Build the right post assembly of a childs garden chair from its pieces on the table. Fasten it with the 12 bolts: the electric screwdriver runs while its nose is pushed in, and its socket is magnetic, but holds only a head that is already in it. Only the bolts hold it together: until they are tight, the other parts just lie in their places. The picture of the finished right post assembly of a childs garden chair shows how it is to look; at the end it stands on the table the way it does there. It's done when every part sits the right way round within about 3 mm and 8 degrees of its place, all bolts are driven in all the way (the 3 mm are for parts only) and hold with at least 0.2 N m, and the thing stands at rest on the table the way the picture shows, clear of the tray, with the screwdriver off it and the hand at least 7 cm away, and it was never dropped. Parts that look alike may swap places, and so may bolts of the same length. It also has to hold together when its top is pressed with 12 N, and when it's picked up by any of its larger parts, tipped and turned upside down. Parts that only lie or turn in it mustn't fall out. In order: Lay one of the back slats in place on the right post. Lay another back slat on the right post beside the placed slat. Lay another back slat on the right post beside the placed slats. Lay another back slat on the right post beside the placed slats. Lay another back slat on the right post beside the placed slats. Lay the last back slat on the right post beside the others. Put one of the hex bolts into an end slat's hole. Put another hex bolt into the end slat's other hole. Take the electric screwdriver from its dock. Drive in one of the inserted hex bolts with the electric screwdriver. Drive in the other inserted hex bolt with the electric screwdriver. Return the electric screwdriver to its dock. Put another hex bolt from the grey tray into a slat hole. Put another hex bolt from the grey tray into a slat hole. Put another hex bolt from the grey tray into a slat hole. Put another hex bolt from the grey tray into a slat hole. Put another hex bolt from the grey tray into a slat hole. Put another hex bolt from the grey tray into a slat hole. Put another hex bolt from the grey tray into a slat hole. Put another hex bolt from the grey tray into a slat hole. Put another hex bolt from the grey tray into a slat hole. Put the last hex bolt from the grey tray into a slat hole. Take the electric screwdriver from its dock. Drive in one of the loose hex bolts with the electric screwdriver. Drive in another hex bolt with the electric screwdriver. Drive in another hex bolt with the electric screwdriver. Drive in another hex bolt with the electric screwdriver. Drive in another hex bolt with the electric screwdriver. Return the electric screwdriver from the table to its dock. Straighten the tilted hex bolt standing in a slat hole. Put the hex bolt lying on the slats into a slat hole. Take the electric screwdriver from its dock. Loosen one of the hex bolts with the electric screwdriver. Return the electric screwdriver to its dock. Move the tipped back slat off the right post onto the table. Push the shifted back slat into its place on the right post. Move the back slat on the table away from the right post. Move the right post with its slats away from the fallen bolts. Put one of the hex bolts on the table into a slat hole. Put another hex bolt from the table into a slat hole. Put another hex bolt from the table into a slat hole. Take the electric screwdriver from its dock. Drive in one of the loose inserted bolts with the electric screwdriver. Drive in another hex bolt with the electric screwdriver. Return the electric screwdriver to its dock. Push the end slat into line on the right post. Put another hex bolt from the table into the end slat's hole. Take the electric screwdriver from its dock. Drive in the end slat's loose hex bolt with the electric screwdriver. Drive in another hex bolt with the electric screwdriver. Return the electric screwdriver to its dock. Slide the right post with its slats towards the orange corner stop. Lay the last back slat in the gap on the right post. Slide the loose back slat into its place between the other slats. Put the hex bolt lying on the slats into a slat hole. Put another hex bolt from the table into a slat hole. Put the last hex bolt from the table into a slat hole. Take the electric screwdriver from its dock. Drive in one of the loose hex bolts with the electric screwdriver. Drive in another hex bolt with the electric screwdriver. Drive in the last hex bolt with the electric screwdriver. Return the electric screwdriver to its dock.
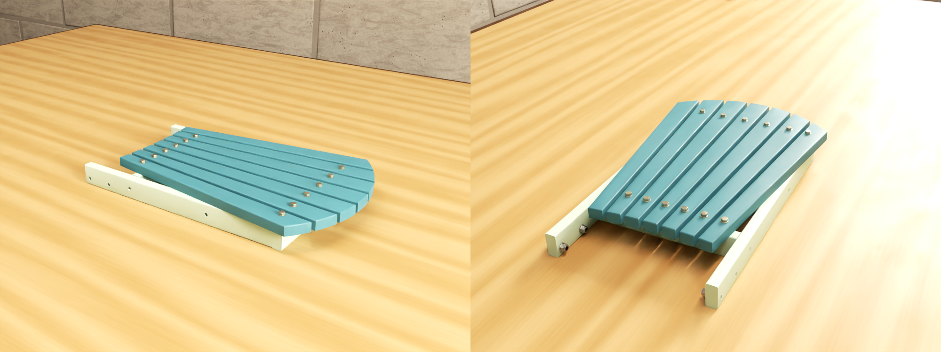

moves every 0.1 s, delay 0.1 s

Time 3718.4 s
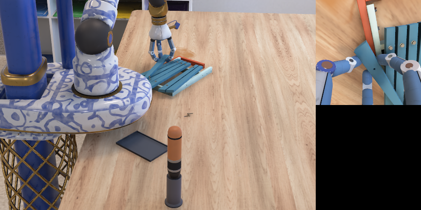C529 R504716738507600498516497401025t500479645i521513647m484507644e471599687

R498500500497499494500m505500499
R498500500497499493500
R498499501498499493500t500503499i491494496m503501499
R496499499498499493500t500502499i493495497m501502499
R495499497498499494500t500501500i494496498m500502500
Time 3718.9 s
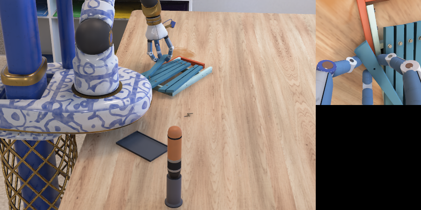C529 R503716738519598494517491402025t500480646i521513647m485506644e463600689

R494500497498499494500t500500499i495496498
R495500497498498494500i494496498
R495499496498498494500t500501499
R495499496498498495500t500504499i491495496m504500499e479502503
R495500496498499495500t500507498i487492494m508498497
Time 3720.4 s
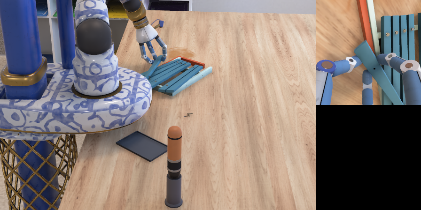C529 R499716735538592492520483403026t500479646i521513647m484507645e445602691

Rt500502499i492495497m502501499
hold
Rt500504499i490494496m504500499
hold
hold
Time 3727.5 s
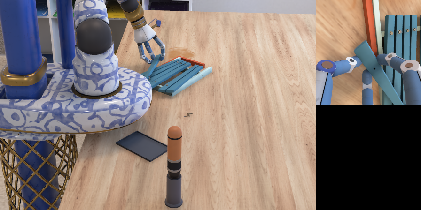C529 R497716735538592494525483405025t500480645i521512647m485506644e442601690

hold
R499499500500499500500
R498499500
R498500500500499500500
R498500500500499500500
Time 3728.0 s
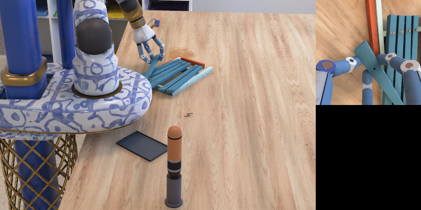C529 R496716735539592494526483405025t500480645i521512647m485506644e441601690

R498500500500499500500
R498500500500499500500
R499500500500499500500
R499499500500499500500
R498499500500499500500
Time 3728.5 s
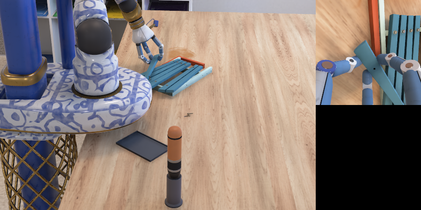C529 R495716735539592495528483406025t500480645i521512647m485506644e441601690

R498500500500499500500
R498500500500499500500
R498500500500499500500
R498499500500499500500
R498500500500498500500
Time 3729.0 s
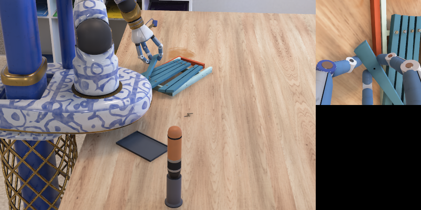C529 R495716736539592496530483406025t500480645i521512647m485506644e440601690

R498499500
R498499500500499500500
R497499500500499500500i491495497
R500499500500500500500m502501500
hold
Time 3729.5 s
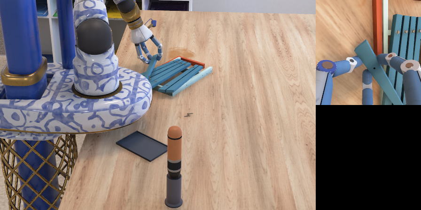C529 R494716736539592496532483407024t500481645i522513647m485506644e440600689

hold
hold
hold
hold
Rt500501500i492495497m501502500
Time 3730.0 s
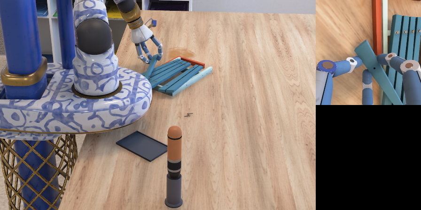C529 R494716736539592496532482407024t500481645i522513647m485506644e440600690

Rt500499500i494496497m500502500
Ri494497498m499503501
R499500500t500498500i495497498m498503501
Rt500501500i494496497m500502500
Rt500502500i491495497m503500499
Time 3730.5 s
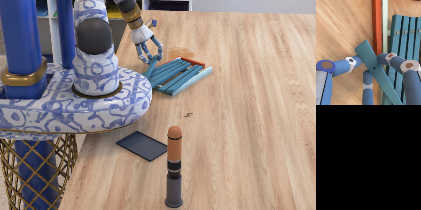C529 R494716736539592496532483407027t500479645i522513647m483508645e440600690

Rt500505498i489493495m506498497
hold
Rt500503499i490494496m504499499
Ri491495496
hold
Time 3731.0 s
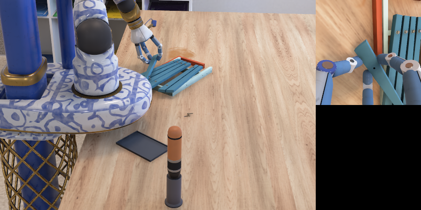C529 R494716736539592496532483407025t500481645i522512647m485507644e440600690

Rt500502499m502500499
Rt500501500i492496497m501501500
Rt500499500i494496498m500502500
hold
Ri494497498m500502500
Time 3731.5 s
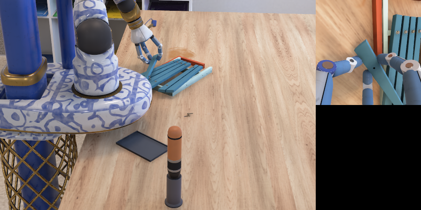C529 R494716736539592496532483407026t500480645i522512647m484507645e440600690

Rt500501500i493496497m501501500
Rt500503499i491495496m504500499
Ri490495496
hold
Ri491495497m503500499
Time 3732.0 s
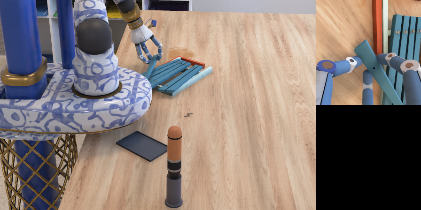C529 R494716736539592496532483407025t500480645i522512647m485507645e440600690

Rt500502499
Ri492495497
Rt500501500i492496497m502501500
hold
hold
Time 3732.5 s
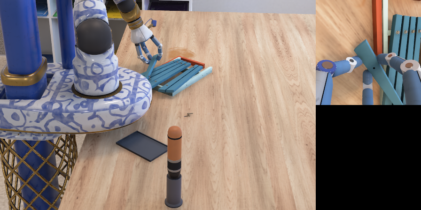C529 R494716736539592496532482407025t500480645i522512647m484507645e440600690

Ri493496497m501501499
Rt500500499i494497498m500502500
Rt500499500i495497498m499502500
Ri494497498m500502500
Rt500503499i491495496m504500499
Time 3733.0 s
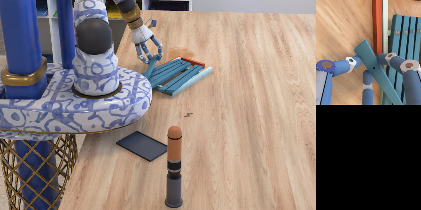C529 R494716736539592496532482407027t500479645i522512647m483508645e440600690

Rt500505498i488494495m507498497
Rt500506498
Rt500505498
Rm505499498
Rt500503499i489494496
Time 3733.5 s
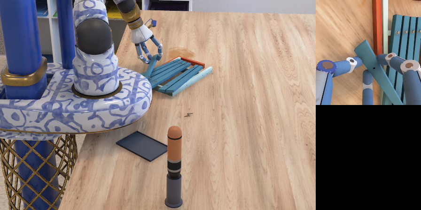C529 R494716736539592496532482407024t500481645i521512647m485506644e440600690

Ri490494496m504500499
Rm503500499
Rt500502499
Ri491495496
Ri491495497m502501500
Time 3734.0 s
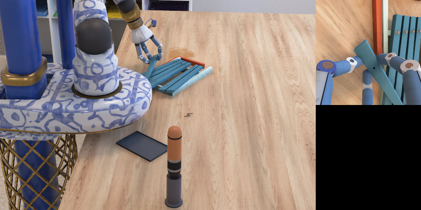C529 R494716736539592496532482407024t500480645i522512647m485506644e440600690

hold
hold
hold
Rt500501500i492496497
Rm501501500
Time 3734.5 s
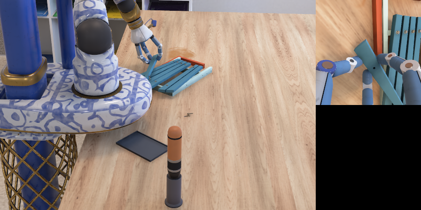C529 R494716736539592496532482407025t500480645i522512647m485507644e440600690

Rm501502500
Rt500501500i493496497m500502500
Rt500499500i494497498
Ri495497498m499503501
hold
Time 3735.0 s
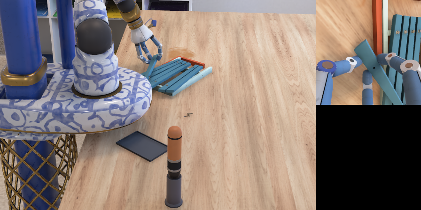C529 R494716736539592496532483407026t500480645i522512647m484507644e440600690

Rt500501500i493496497m501501500
Rt500503499i491495496m504499498
Rt500504499i490495496m505499498
Rt500503499
Ri491495497m504500499
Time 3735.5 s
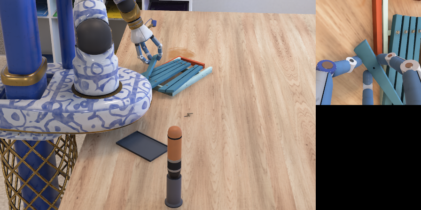C529 R494716736539592496532483407025t500480645i522512647m484508645e440600690

Rt500502499i492496497m503500499
Rt500501499m502500499
Ri493496497m502501500
Ri492496497
Rt500503499i490495496m504499498
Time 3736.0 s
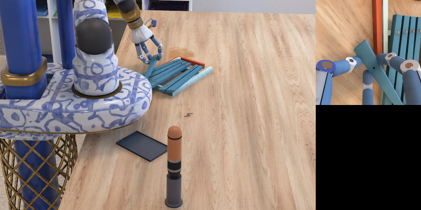C529 R494716736539592496532483407026t500480645i522512647m484508645e440600690

Rt500504498i489494495m506498497
hold
Rt500505499i488494495
Rt500505499i487493495m506498498
Rt500506498i487493494m507498497
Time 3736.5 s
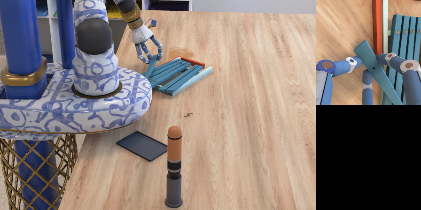C529 R494716736539592496532483407024t500481645i521512647m485506644e440600690

Rt500504498i488493495m505499498
Rt500502499i490494496m503501499
Rt500501500i492495497m501502501e509496498
Rt500501500m500502501
R501500500500500499500i493496497
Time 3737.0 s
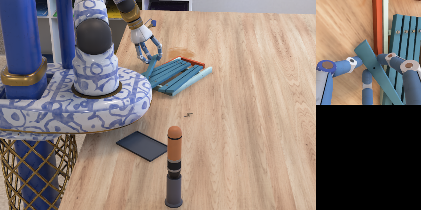C529 R494716736539592496532482407024t500480645i522512647m485506644e442600689

R500500501500500498500t500499500i494497498m500503501
R499500501500500497500i495497498m499503501
R499500500499500497500t500498500i496498498m498504501
hold
R500500500500501499500t500501500i493497498m501501500
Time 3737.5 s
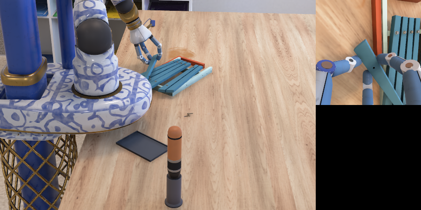C529 R494716736543590496532481407028t500478645i522512647m483509645e440601690

Rt500505498i490495496m506498497
Rt500508497i486492494m510496495
Ri487493494m508496496
Rt500505498m506498497
Ri488493495m505500499
Rt500503499i489493495m504500499
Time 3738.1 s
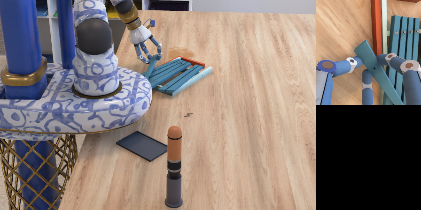C529 R494716736543590496531481407023t500481645i521513647m486506643e439601690

Rm503501499
Rt500502499i490494496m503501499
Ri491494496m502501499
Rt500502500m502502500
hold
Rt500503499i490494496m503501499
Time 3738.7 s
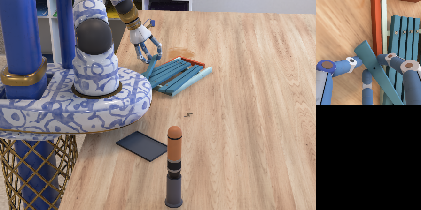C529 R494716736543590496531481407024t500480645i521513647m485506644e439601690

Rt500502499i491495497m502501500
Rt500501499i493496497m501502500
Rt500500499i494496498m500503501
Rt500499500m499503501
Rt500501500m500502500
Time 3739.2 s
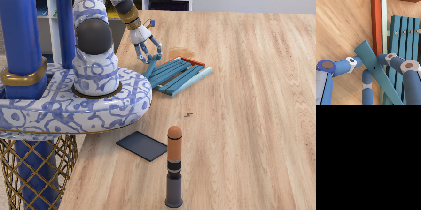C529 R494716736543590496531481407025t500480645i522513647m485506644e439601690

Rt500503499i490494496m504500499
Rt500504499m505499498
hold
Rm503500499
Rt500502499i491495496m502501499
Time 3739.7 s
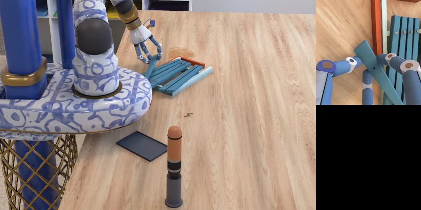C529 R494716736543590496531481407025t500480645i521512647m485506644e439601690

Ri492495497
Rt500501500i493496497m501502500
Rm502501500
Rt500502499i491495496
Rt500502499i492495497
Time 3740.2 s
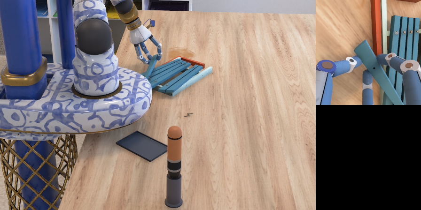C529 R494716736543590496531481407025t500480646i521513647m485507645e439601690

Rt500501499i493496497
Rm501501500
Rt500501500
Rt500503499i491495496m503500499
Rt500504499i490494496m504500498
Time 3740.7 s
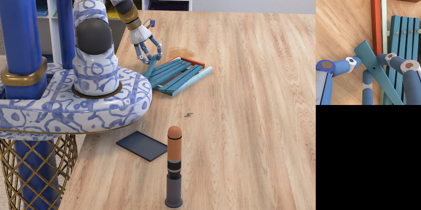C529 R494716736543590496531481407025t500479645i521512647m484507645e439601690

Rt500503499
Ri491495496m503500499
hold
Ri492495497m502501500
hold
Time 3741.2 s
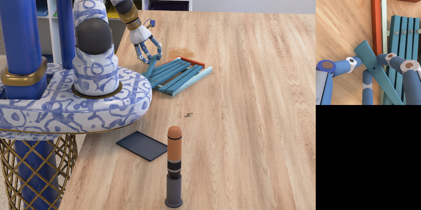C529 R494716736543590496531481407025t500480645i521513647m485507644e439601690

Rt500502500
Rt500501500
Ri493496497m501501499
Rt500500499i494496498m500502500
Rt500499500i495497498m499503501
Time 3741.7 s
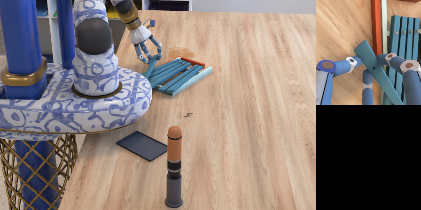C529 R494716736543590496531481407025t500480646i522513647m484507644e439601690

Rm500502501
Rt500503499i491495496m504500499
Rt500505499i489494496m506498498
Ri490494496m505499498
R499499500500499500500t500503499i490495496e503498499
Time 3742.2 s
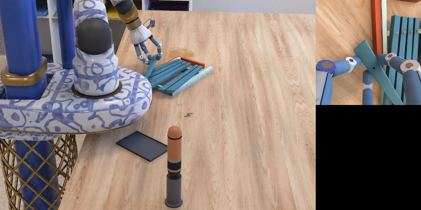C529 R494716736543590496531481407025t500480646i521512647m485507645e439601690

Rt500502499i492496497m502501499
R499500500500499500500t500500499i494497498m500502500
R499500500t500499500i495497498m499502500
Ri496497498
Rt500502499i492495497m503500499
